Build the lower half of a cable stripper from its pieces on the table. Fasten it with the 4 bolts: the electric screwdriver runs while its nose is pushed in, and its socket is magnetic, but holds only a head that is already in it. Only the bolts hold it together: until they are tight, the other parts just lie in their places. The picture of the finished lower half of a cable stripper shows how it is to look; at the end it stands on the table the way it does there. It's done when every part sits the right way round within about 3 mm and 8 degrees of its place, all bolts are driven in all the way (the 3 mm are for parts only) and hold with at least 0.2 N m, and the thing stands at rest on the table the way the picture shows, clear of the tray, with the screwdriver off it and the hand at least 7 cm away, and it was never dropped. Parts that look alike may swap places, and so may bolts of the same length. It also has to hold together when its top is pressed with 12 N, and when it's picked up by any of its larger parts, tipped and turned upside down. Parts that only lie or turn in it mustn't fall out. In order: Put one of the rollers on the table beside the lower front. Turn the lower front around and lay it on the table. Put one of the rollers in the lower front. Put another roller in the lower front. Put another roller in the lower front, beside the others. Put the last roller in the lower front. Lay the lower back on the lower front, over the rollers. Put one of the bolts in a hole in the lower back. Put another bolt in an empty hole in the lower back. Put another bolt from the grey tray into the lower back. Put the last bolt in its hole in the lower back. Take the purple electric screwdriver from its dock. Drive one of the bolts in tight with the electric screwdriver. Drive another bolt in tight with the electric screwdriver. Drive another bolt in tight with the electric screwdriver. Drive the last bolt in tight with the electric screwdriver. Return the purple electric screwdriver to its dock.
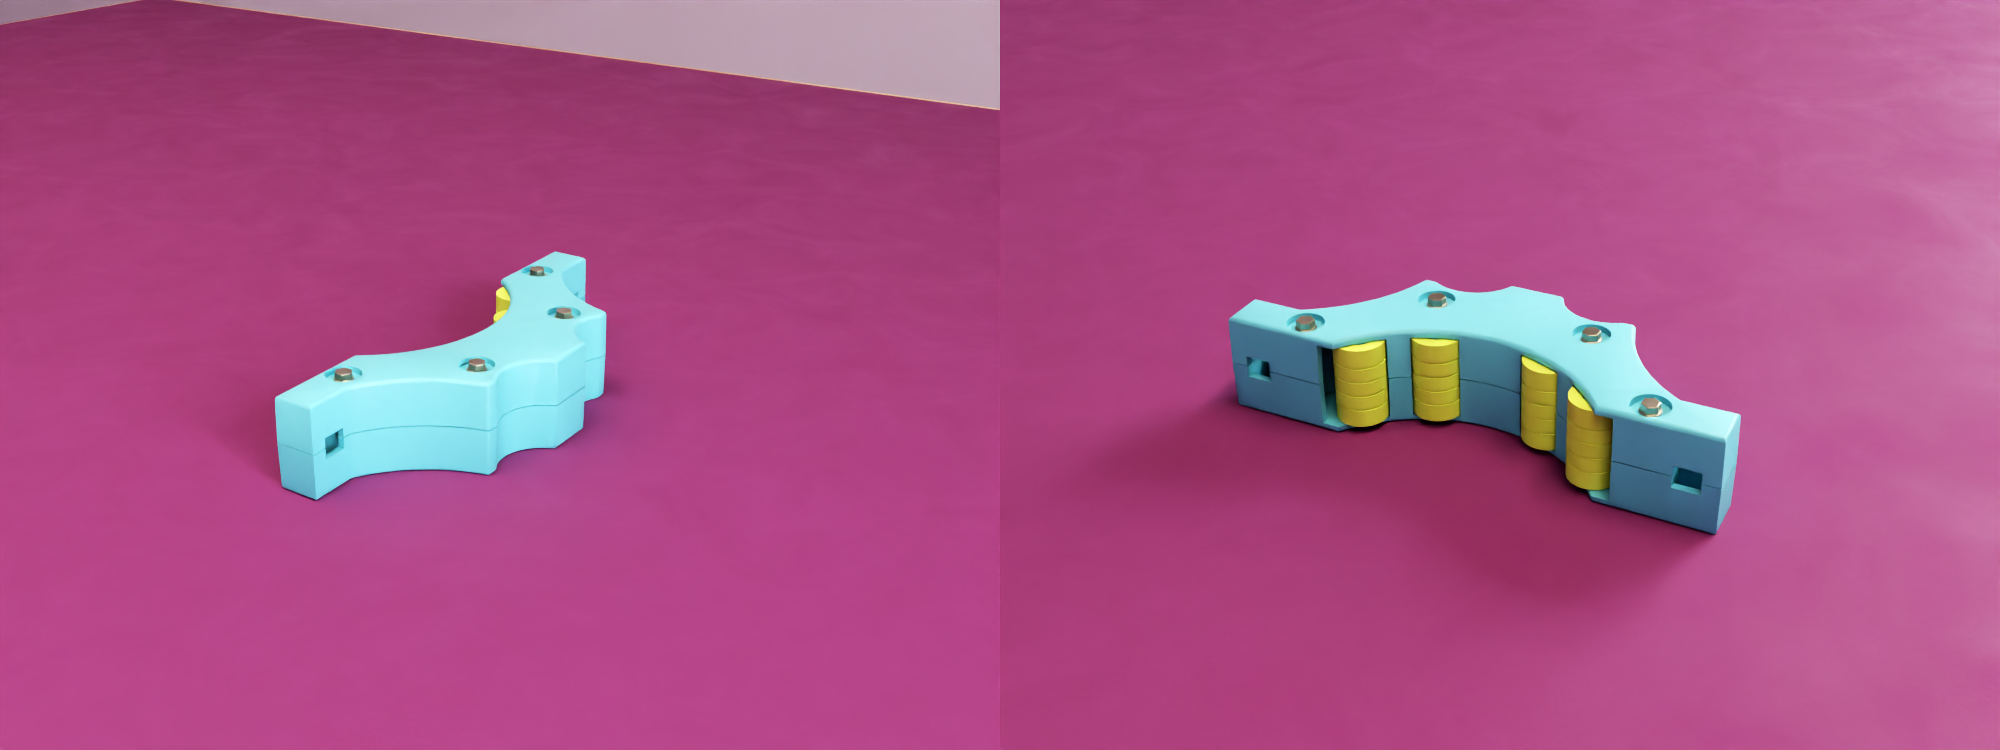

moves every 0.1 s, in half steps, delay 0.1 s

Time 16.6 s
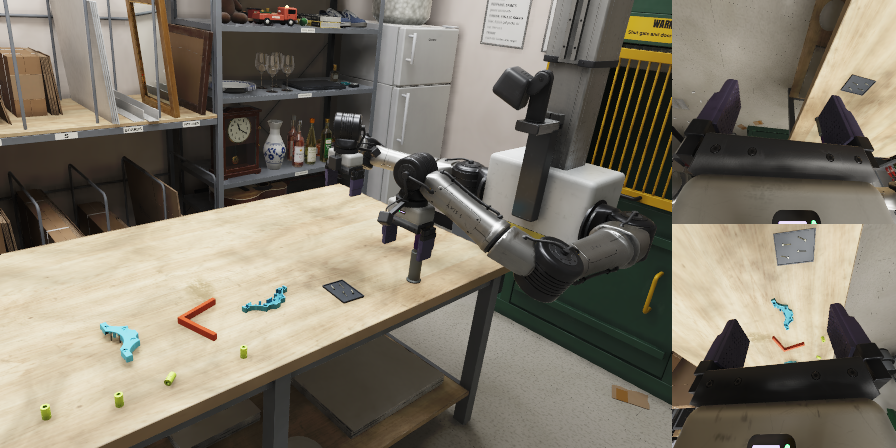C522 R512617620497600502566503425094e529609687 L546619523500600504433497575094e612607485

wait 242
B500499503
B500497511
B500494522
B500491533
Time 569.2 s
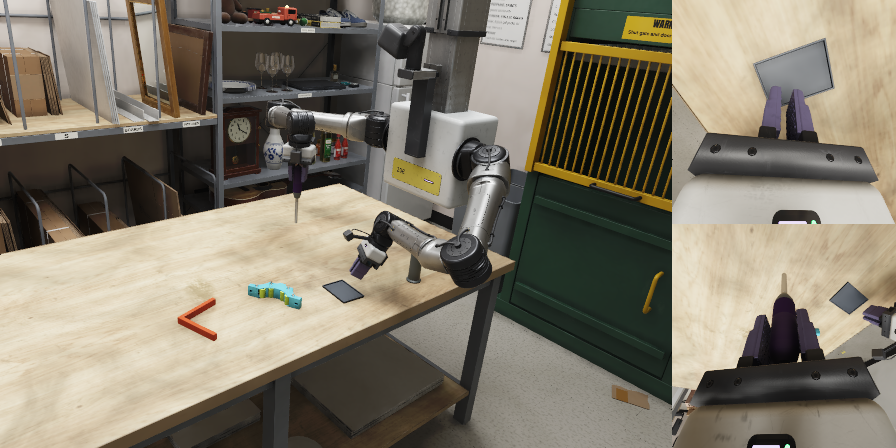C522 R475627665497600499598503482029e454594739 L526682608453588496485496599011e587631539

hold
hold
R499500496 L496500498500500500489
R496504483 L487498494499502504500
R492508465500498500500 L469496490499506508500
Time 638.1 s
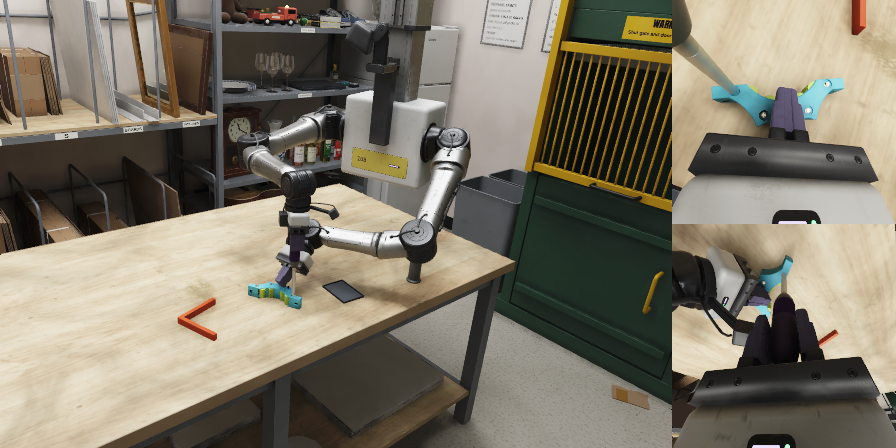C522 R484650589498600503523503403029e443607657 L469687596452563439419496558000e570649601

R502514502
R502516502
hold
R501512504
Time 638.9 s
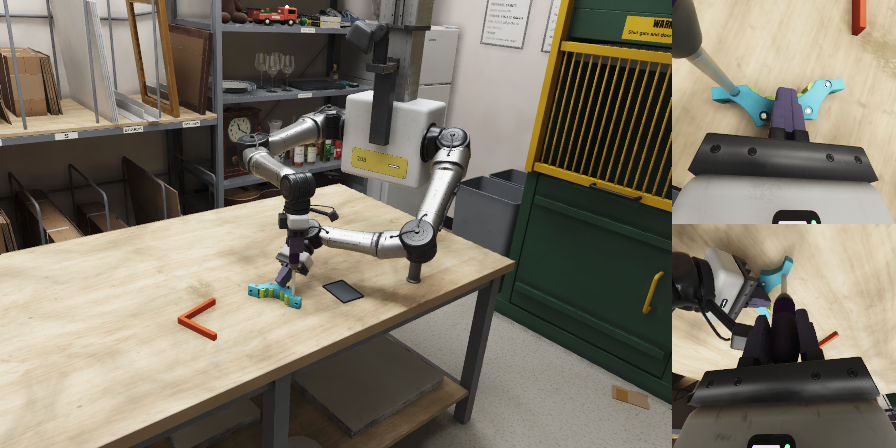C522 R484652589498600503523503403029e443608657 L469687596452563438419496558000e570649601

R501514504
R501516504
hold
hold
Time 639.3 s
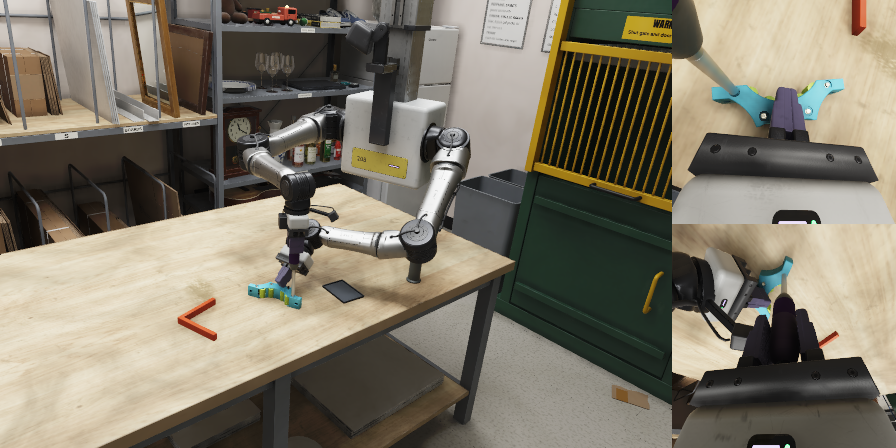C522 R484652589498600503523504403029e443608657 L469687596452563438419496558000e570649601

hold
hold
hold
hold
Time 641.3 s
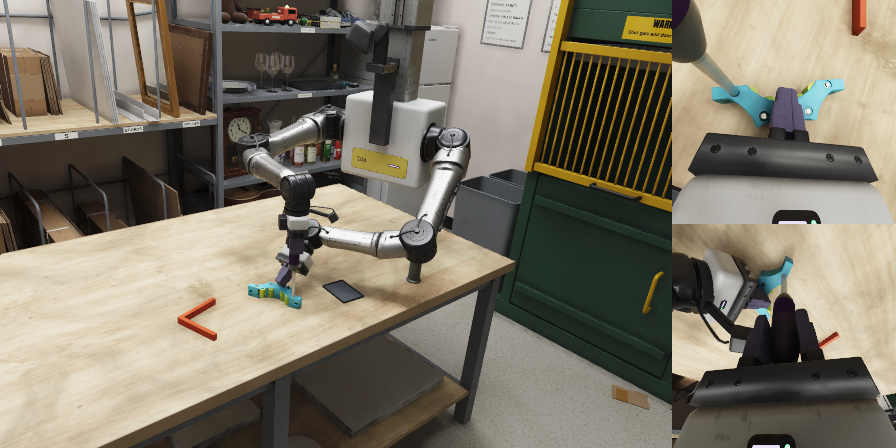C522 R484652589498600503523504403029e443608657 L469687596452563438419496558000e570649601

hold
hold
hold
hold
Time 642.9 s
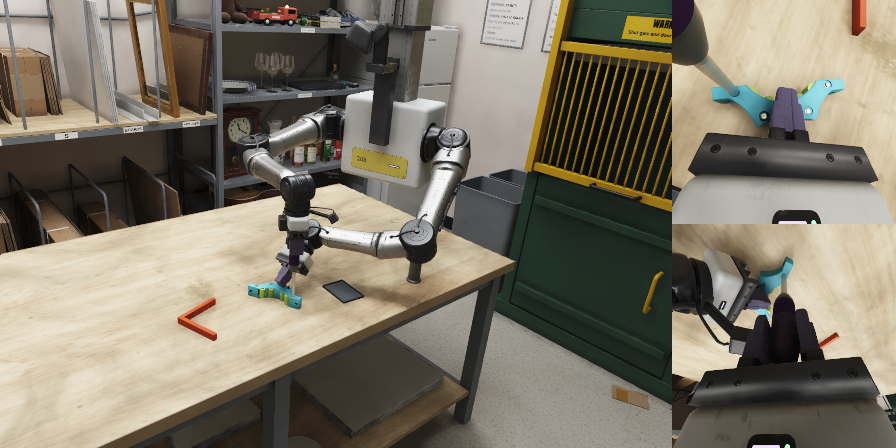C522 R484653589498600503524503403029e443608657 L469687596452563438419496558000e570649601

hold
hold
hold
hold
Re498490500
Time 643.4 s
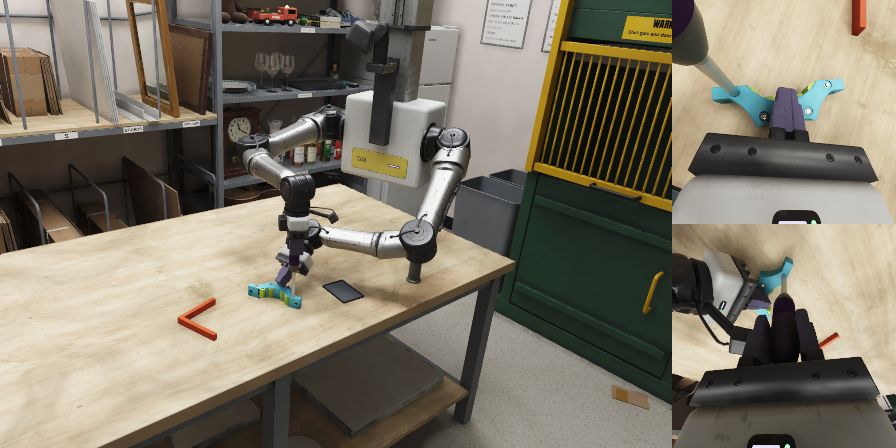C522 R484653589498600503524503403029e443608657 L469687596452563438419496558000e570649601

hold
hold
hold
hold
hold
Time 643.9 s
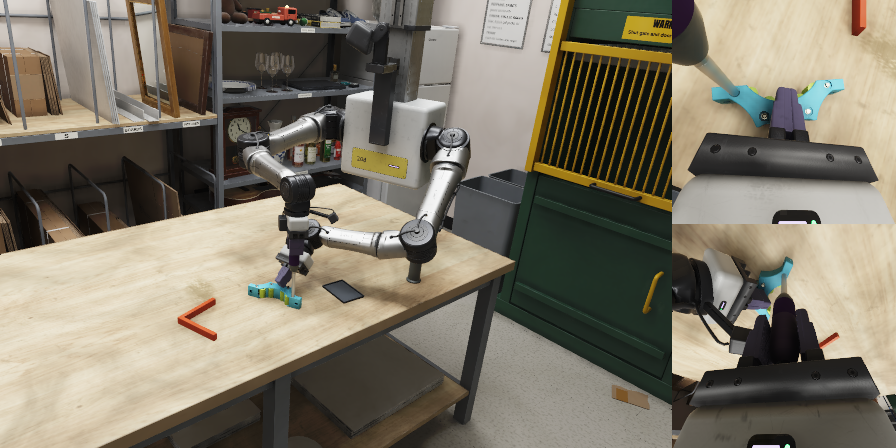C522 R484653589498600503523504403029e443606657 L469687596452563438419496558000e570649601

hold
hold
hold
hold
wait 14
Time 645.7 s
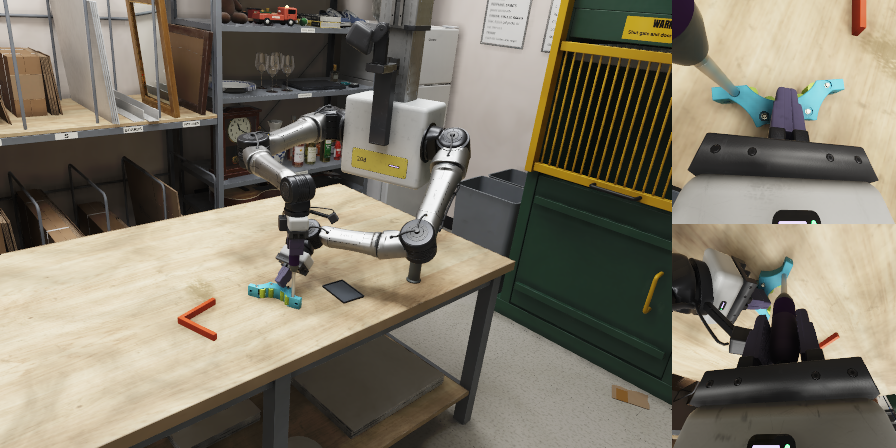C522 R484653589498600503523503403029e443606657 L469687596452563438419496558000e570649601

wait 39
R501512504
R501504504
R502490502
R504472502
R504458502
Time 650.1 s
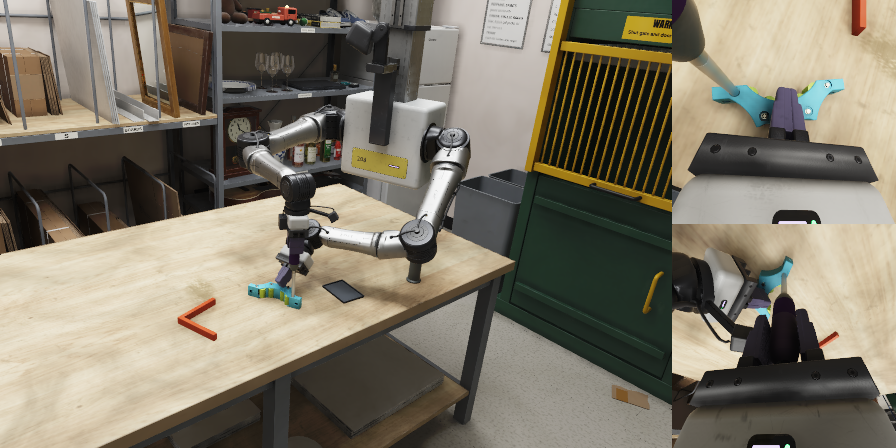C522 R484652589498600503523503403029e443606657 L469687596452563438419496558000e570649601

R502456502
R500472502
R502486500 L500510500
L498504500
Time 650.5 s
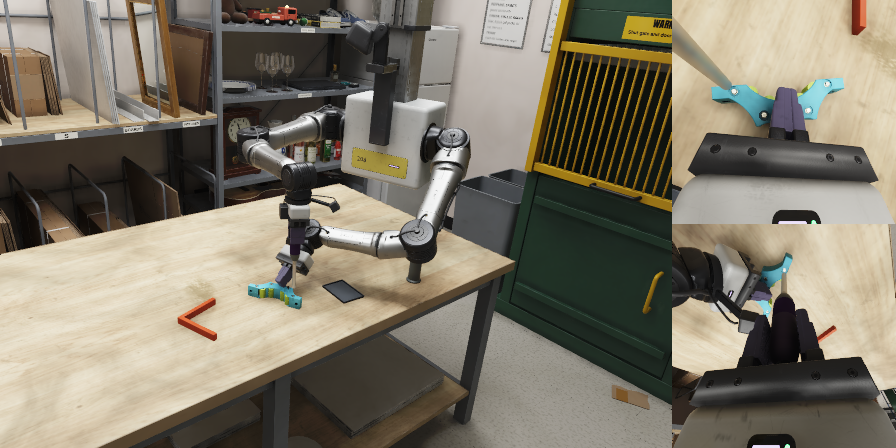C522 R484644590498600503523503403029e443601657 L469687596452563438419496558000e570649601

L498500500
L498498500
L498494500
L500488500e497490494
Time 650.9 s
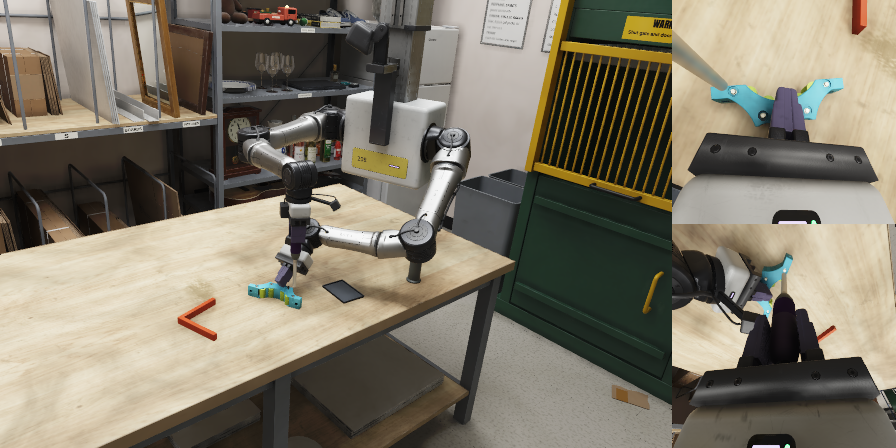C522 R484644590498600503523503403029e443601657 L469687596453564439419496558000e569648601

L506484499
L517480496502498498500
R500498500 L535482492504494497500
L554486489507490495500
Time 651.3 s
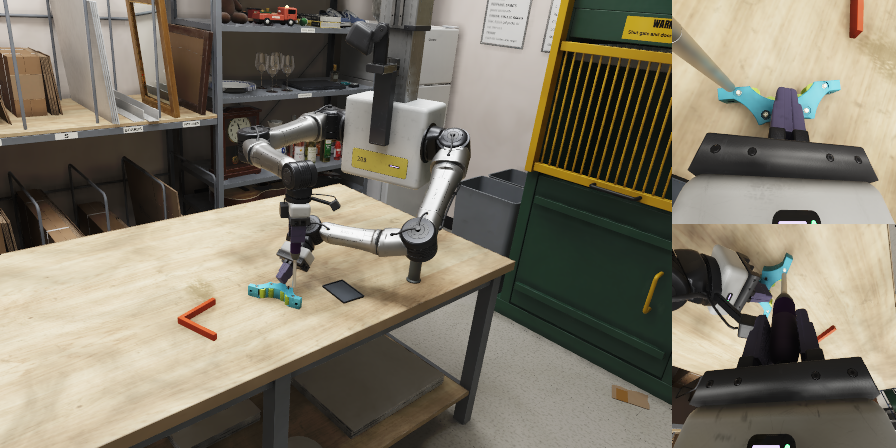C522 R484644590498600503523503403029e443601657 L471683596454564439418496558000e570646599

L579494484511486493500e555496479
L595498480515482492500
L606500475515480490500
L610498476517480490500e583492480
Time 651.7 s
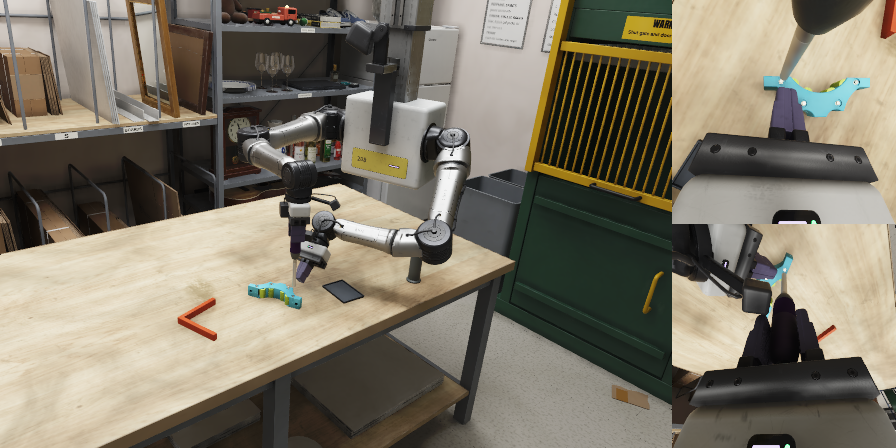C522 R484644590498600503523503403029e443601657 L486681593463571440413496549000e582646595

L610498478517480492500
L610498476517480492500
R500500500 L610500478519480492500e590484491
L608496477519480494500
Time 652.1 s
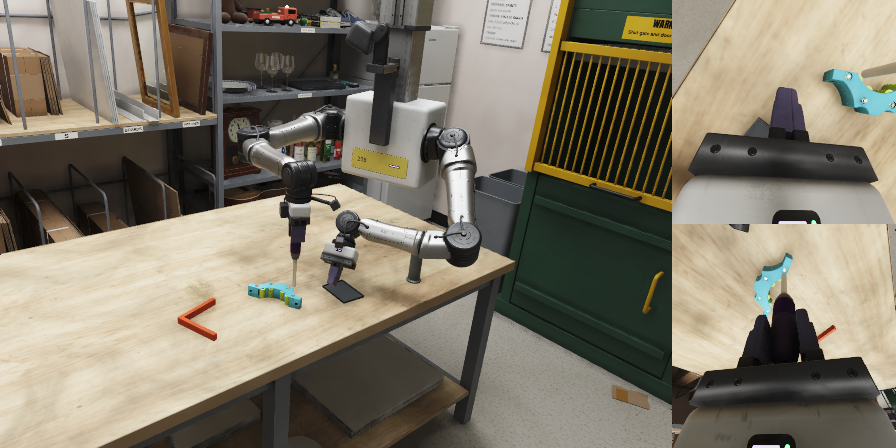C522 R484644590498600503523503403029e443601657 L510681587476580445407496536000e601644592

L608496475519480494500
L610498478519478494500
L610496478519480496500e596466506
L610496478519480496500
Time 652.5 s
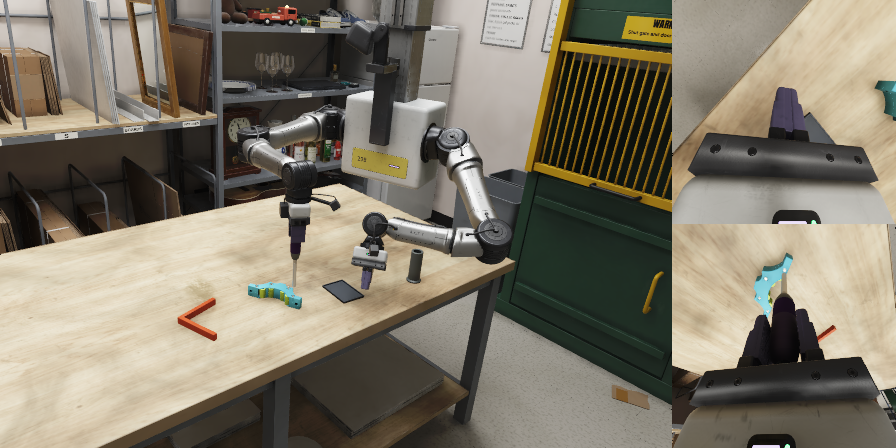C522 R484644590498600503523503403029e443601657 L534680582487588455402496520000e621640592

L608496477519480496500
L605498481518480498500
L607498483518480498500
L609496482520480499500
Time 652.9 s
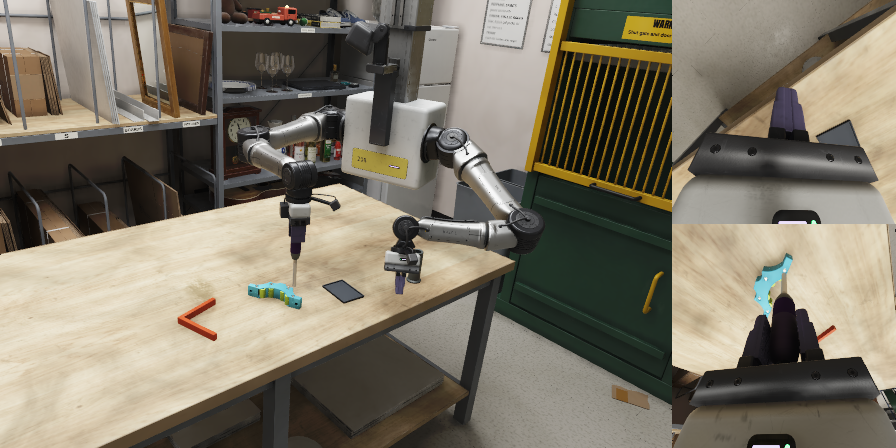C522 R484644590498600503523503403029e443601657 L557679577494594466400496505000e642632595

L608498477520480501500
L604500473518480500500e572440535
L604498475518480500500
L606496477520482503500
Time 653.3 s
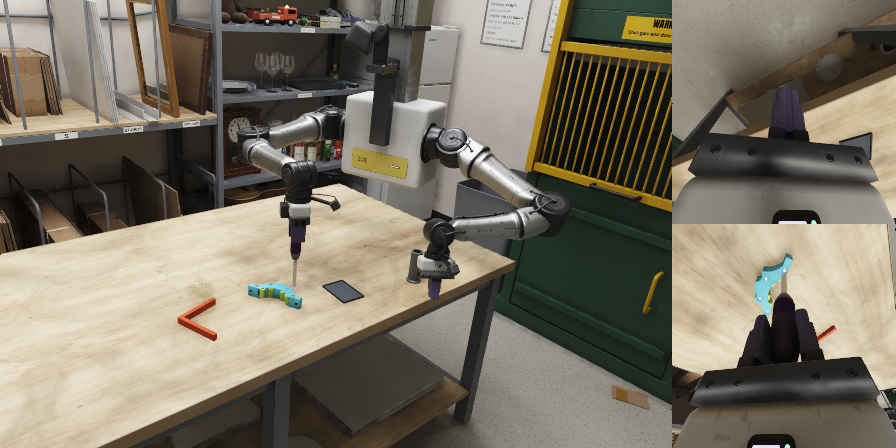C522 R484644590498600503523503403029e443601657 L581679573498598480401496489000e660620603

L609494482520482505500
L607492483518482504500
L593494482516482502500
L575496481514486502500
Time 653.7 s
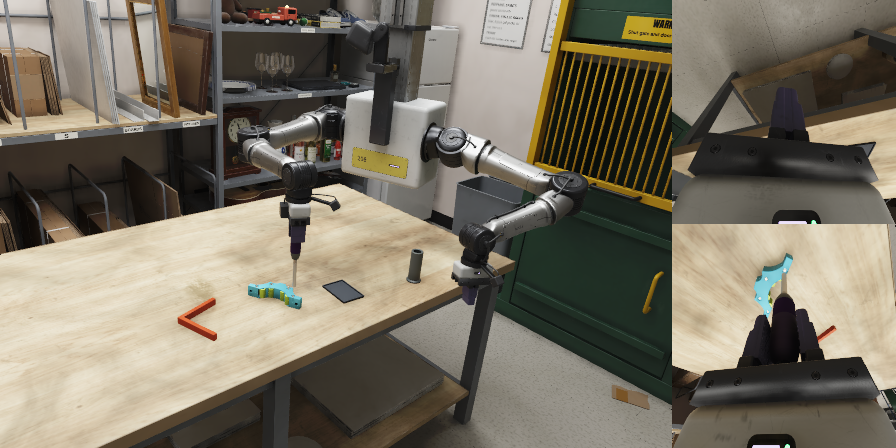C522 R484644590498600503523503403029e443601657 L605678568498600494403496475000e673607613

L550498486510490503500
L531500492506494503500
L514502498502496500500
hold
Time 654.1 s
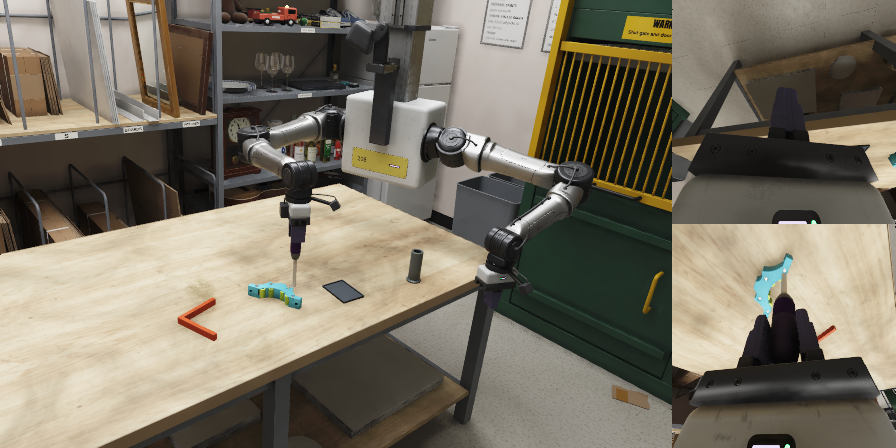C522 R484644590498600503523503403029e443601657 L617677565495600501406496467000e676602617

hold
hold
hold
B501502500
B504511502
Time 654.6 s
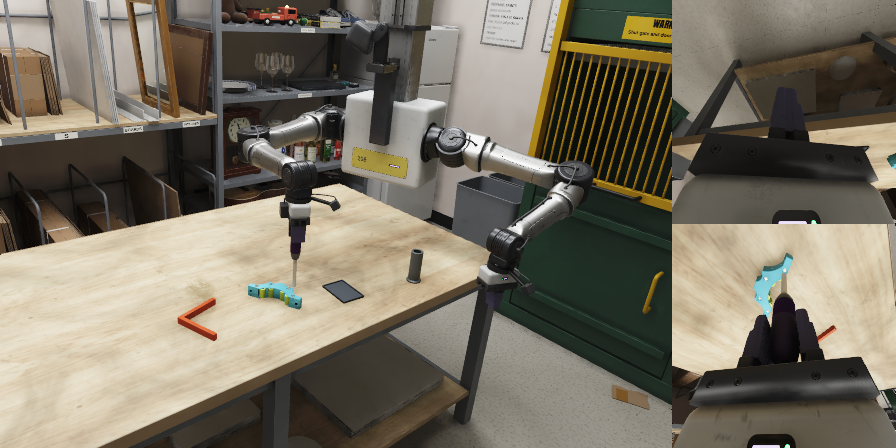C522 R484644590498600503523503403029e443601657 L617677565496600501406497466000e676602617

B508524505
B511532507
B511529506
B506516504
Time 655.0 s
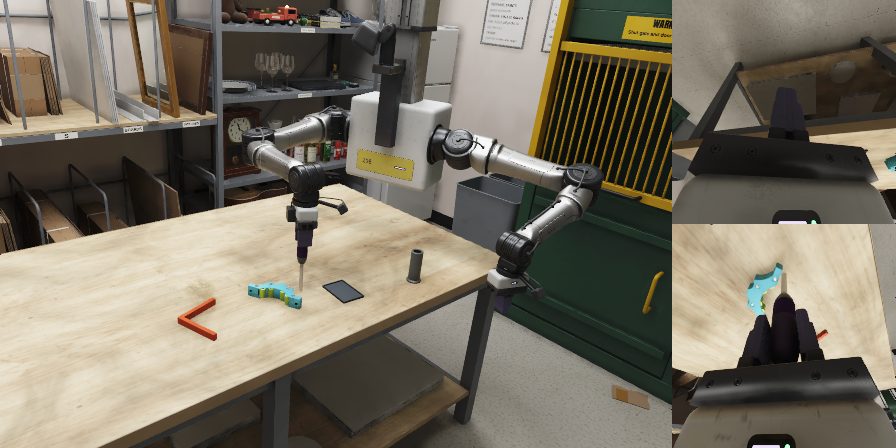C522 R491644582498600503525503403029e449601649 L625677559496600501407497465000e683602611

hold
hold
hold
hold
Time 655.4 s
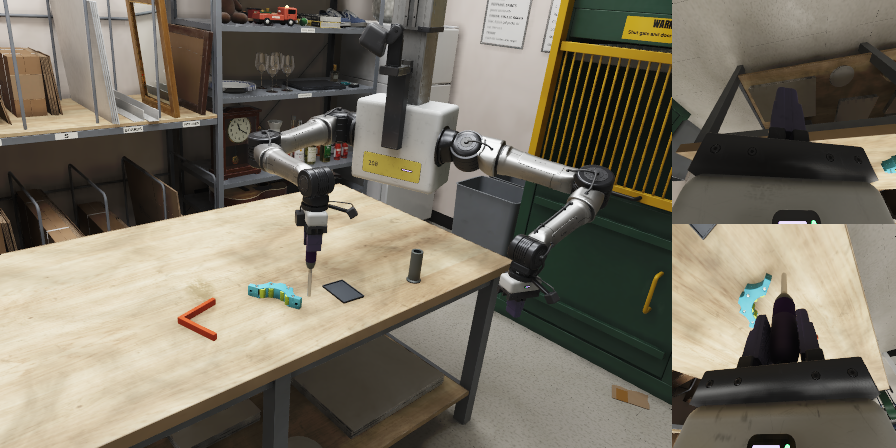C522 R495644579498600503525504403029e453601645 L628678557496600501407496464000e687602609

hold
hold
hold
hold
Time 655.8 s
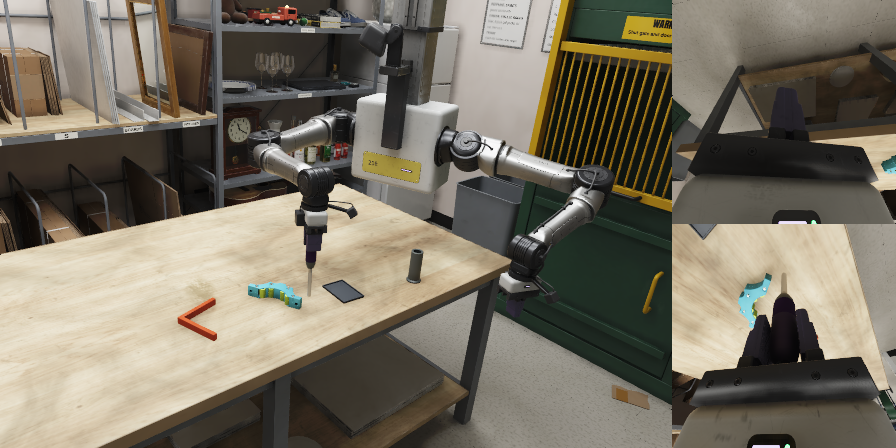C522 R495644578498600503525503403029e453601645 L629677556496600501407497464000e687602609

hold
hold
R498498504 L496500501500502500500
R490498513 L483500504498508500500
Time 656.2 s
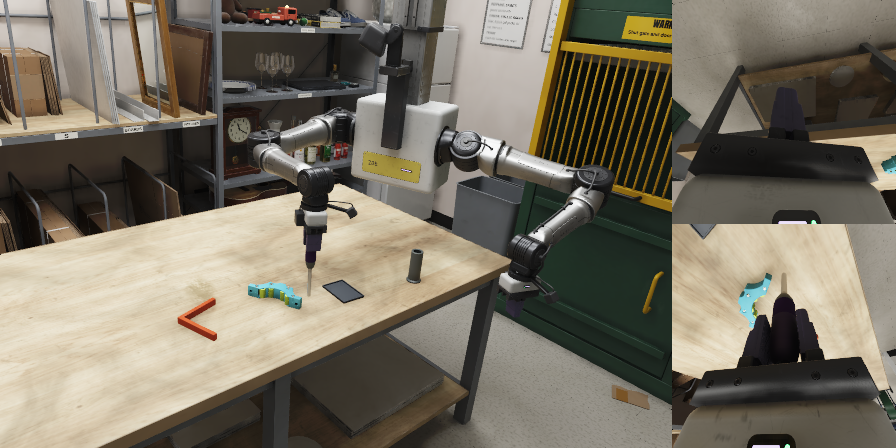C522 R495644578498600503525503403029e453601645 L629677556496600501407497464000e687602609

R479498525 L467500506494514499500
R466498544 L444502509490524497500
R458500559 L424504512488534496500
R451504570 L407504514486540498500
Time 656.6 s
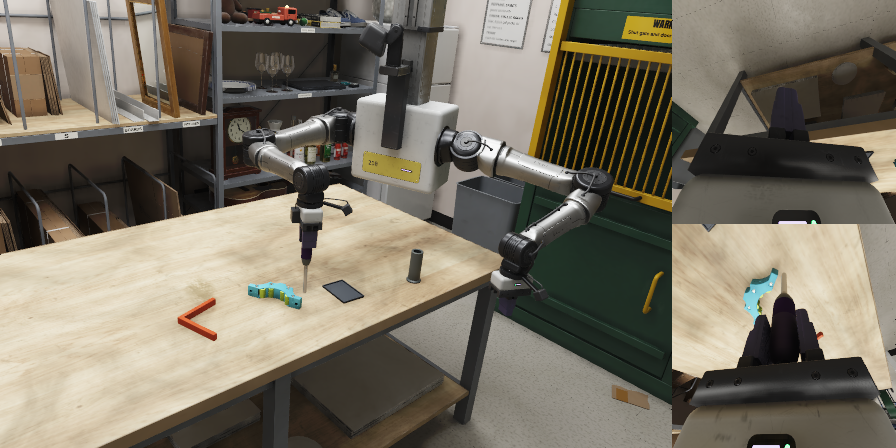C522 R491644584498600503525503403029e447601650 L622677557497600497403496475000e685605607

R453508569 L397502515482544500500
R465510554 L395500517482546500500
R478512533 L397500517482546502500
R486514514 L399500515481548504500
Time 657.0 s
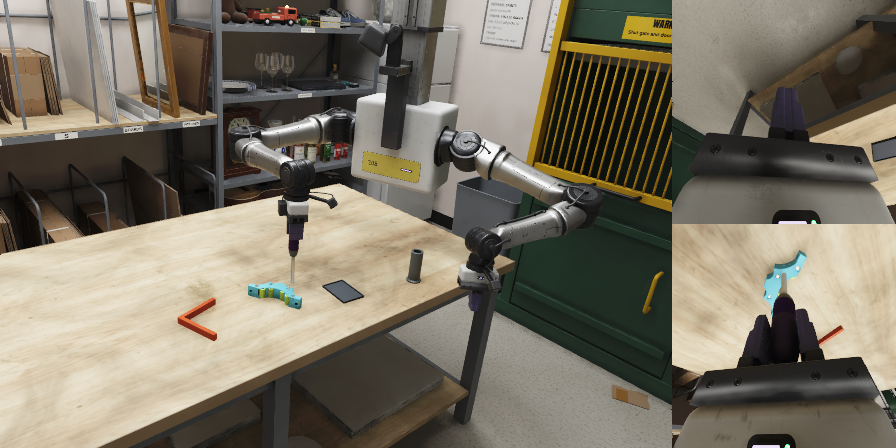C522 R482645598498600503525503403029e435602662 L600678562495599486400496507000e677615600

R493512505 L399502517483548506500
L397502519485546508500e446538469
L395504519485546508500
L395504519485546510500
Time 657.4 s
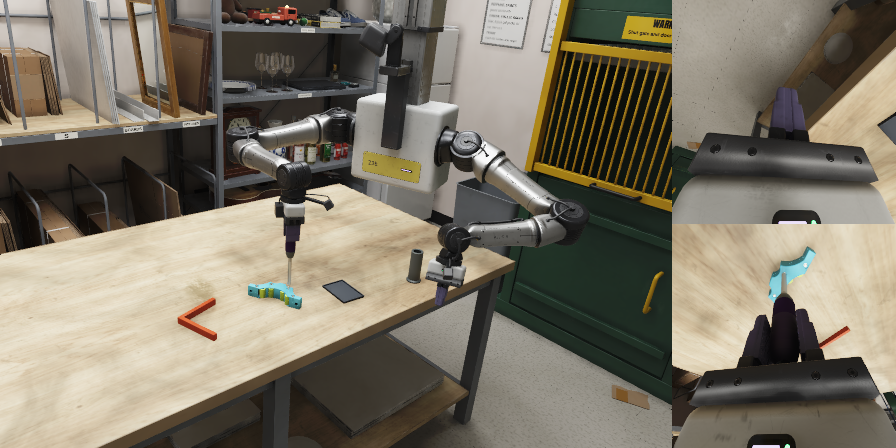C522 R480648600498600503525503403029e433604664 L578678566485596477409496542000e666624593

L396506521484546512500
L396502523486546512500
L394500525488546513500e438526478
L390500522488546515500
